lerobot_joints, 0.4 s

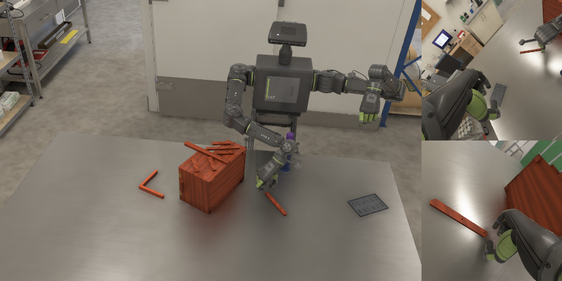R joints 82 5 -96 70 53 -101 121, 561 -42 779, 0 0 -100, 57 -82 0, 19, tips 17 23 106, 17 70 108, 6 44 74, -10 40 66, -22 39 60. L joints 97 75 -56 113 93 -93 24, 411 331 1077, 0 0 -100, -97 26 0, 18, tips 17 -24 106, 17 -70 107, 7 -44 74, -10 -40 66, -21 -39 59. Torso joints 310. Base. Camera 1970 -126 2090, -79 -10 -60, -13 99 1
{"right_j1.pos": 82.2, "right_j2.pos": 4.5, "right_j3.pos": -96.1, "right_j4.pos": 70.4, "right_j5.pos": 53.5, "right_j6.pos": -100.8, "right_j7.pos": 121.1, "right_grip.pos": 19, "right_thumb_x.pos": 16.8, "right_thumb_y.pos": 23.5, "right_thumb_z.pos": 106.2, "right_index_x.pos": 16.9, "right_index_y.pos": 70.3, "right_index_z.pos": 107.6, "right_middle_x.pos": 6.3, "right_middle_y.pos": 43.7, "right_middle_z.pos": 74.0, "right_ring_x.pos": -10.0, "right_ring_y.pos": 40.0, "right_ring_z.pos": 65.7, "right_little_x.pos": -21.6, "right_little_y.pos": 38.8, "right_little_z.pos": 59.5, "left_j1.pos": 97.4, "left_j2.pos": 74.8, "left_j3.pos": -55.6, "left_j4.pos": 112.5, "left_j5.pos": 93.0, "left_j6.pos": -93.4, "left_j7.pos": 23.9, "left_grip.pos": 19, "left_thumb_x.pos": 16.9, "left_thumb_y.pos": -23.7, "left_thumb_z.pos": 106.5, "left_index_x.pos": 16.8, "left_index_y.pos": -70.3, "left_index_z.pos": 107.5, "left_middle_x.pos": 6.6, "left_middle_y.pos": -44.0, "left_middle_z.pos": 73.9, "left_ring_x.pos": -9.9, "left_ring_y.pos": -40.5, "left_ring_z.pos": 66.0, "left_little_x.pos": -21.0, "left_little_y.pos": -39.0, "left_little_z.pos": 59.3, "t1.pos": 309.9, "forward.pos": 0.0, "left.pos": 0.0, "turn_left.pos": 0.0}

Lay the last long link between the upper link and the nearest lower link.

{"right_j1.pos": 81.7, "right_j2.pos": 2.9, "right_j3.pos": -96.3, "right_j4.pos": 67.0, "right_j5.pos": 53.0, "right_j6.pos": -99.6, "right_j7.pos": 119.9, "right_grip.pos": 20, "right_thumb_x.pos": 17.0, "right_thumb_y.pos": 23.3, "right_thumb_z.pos": 106.2, "right_index_x.pos": 16.9, "right_index_y.pos": 70.3, "right_index_z.pos": 107.6, "right_middle_x.pos": 6.3, "right_middle_y.pos": 43.7, "right_middle_z.pos": 74.1, "right_ring_x.pos": -10.0, "right_ring_y.pos": 39.8, "right_ring_z.pos": 65.3, "right_little_x.pos": -21.6, "right_little_y.pos": 38.8, "right_little_z.pos": 59.6, "left_j1.pos": 97.4, "left_j2.pos": 74.8, "left_j3.pos": -55.6, "left_j4.pos": 112.6, "left_j5.pos": 93.0, "left_j6.pos": -93.4, "left_j7.pos": 23.9, "left_grip.pos": 20, "left_thumb_x.pos": 16.9, "left_thumb_y.pos": -22.9, "left_thumb_z.pos": 106.5, "left_index_x.pos": 16.5, "left_index_y.pos": -70.3, "left_index_z.pos": 107.4, "left_middle_x.pos": 6.6, "left_middle_y.pos": -44.0, "left_middle_z.pos": 74.0, "left_ring_x.pos": -9.9, "left_ring_y.pos": -40.5, "left_ring_z.pos": 66.1, "left_little_x.pos": -21.0, "left_little_y.pos": -38.9, "left_little_z.pos": 58.5, "t1.pos": 309.9, "forward.pos": 0.0, "left.pos": 0.1, "turn_left.pos": 0.0}
